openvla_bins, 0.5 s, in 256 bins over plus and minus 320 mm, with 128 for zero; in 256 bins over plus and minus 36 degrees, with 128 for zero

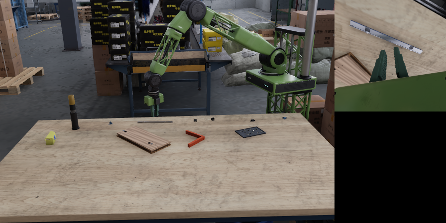R -77 30 2109, 4 93 37, 82 -24 52, 19. Base. Camera 845, -3 -93 -37

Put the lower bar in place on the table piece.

128 130 131 126 65 102 47 128 128 128
